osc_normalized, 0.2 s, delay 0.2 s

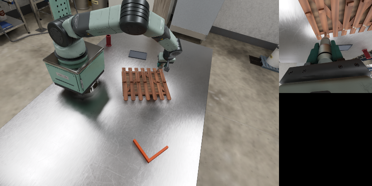R 439 270 149, -21 41 -89, -89 -46 0, 33. Camera 527 -560 773, -16 64 -75, 92 37 12

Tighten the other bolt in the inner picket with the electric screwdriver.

[-0.047, 0.068, 0.059, -0.116, -0.059, 0.000, 0.50]
